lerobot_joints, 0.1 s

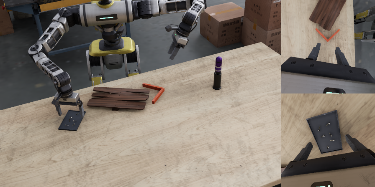R joints 70 33 -75 69 73 -88 -129, 547 -221 42, 0 1 -100, -30 -95 -1, 110. L joints 125 80 -116 106 122 -84 -64, 385 315 231, 2 -45 -89, -100 -1 -2, 49. Torso joints 354. Base. Camera 1942 86 1139, -81 3 -59, 9 99 -7
{"right_j1.pos": 70.4, "right_j2.pos": 33.0, "right_j3.pos": -74.8, "right_j4.pos": 69.0, "right_j5.pos": 73.4, "right_j6.pos": -87.8, "right_j7.pos": -128.6, "right_grip.pos": 100, "left_j1.pos": 125.0, "left_j2.pos": 79.6, "left_j3.pos": -115.9, "left_j4.pos": 105.6, "left_j5.pos": 121.6, "left_j6.pos": -84.1, "left_j7.pos": -64.3, "left_grip.pos": 45, "t1.pos": 353.7, "forward.pos": 0.0, "left.pos": 0.0, "turn_left.pos": 0.0}

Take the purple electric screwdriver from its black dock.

{"right_j1.pos": 72.4, "right_j2.pos": 37.9, "right_j3.pos": -73.2, "right_j4.pos": 75.2, "right_j5.pos": 78.9, "right_j6.pos": -91.4, "right_j7.pos": -118.5, "right_grip.pos": 100, "left_j1.pos": 125.2, "left_j2.pos": 79.8, "left_j3.pos": -114.7, "left_j4.pos": 99.4, "left_j5.pos": 118.2, "left_j6.pos": -91.8, "left_j7.pos": -75.5, "left_grip.pos": 45, "t1.pos": 353.2, "forward.pos": 0.0, "left.pos": 0.0, "turn_left.pos": 0.0}
